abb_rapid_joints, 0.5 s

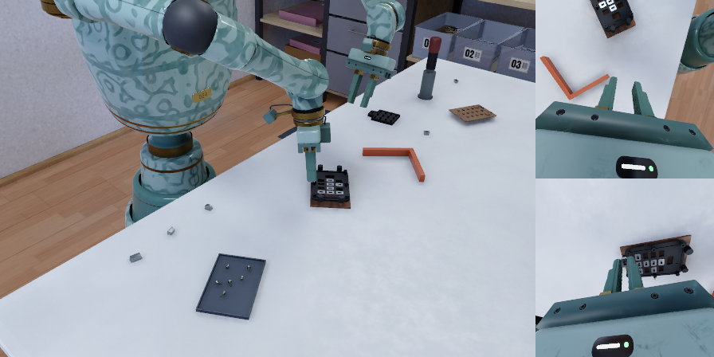R joints 95 -3 -123 80 -116 70 -148, 472 26 837, 16 -5 -99, -59 80 -14, 11. L joints 76 72 -90 109 -100 71 -81, 411 296 900, 0 -42 -91, -100 1 0, 28. Torso joints 338. Base. Camera 1016 -739 1446, -55 62 -55, 75 66 0
T_ROB_R: MoveAbsJ [95.5,-2.6,-122.9,80.0,-115.7,69.7,-148.4], vmax, fine, tool0;
T_ROB_R: g_MoveTo 11.4;
T_ROB_L: MoveAbsJ [76.3,72.5,-89.5,108.9,-99.5,70.8,-80.6], vmax, fine, tool0;
T_ROB_L: g_MoveTo 27.9;
Set_torso [338.5];
Set_base [0.0,0.0,0.0];

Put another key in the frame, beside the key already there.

T_ROB_R: MoveAbsJ [95.5,-2.7,-122.9,79.9,-115.6,69.8,-148.4], vmax, fine, tool0;
T_ROB_R: g_MoveTo 7.0;
T_ROB_L: MoveAbsJ [76.2,72.5,-89.5,108.8,-99.4,70.8,-80.8], vmax, fine, tool0;
Set_base [0.0,34.1,0.0];
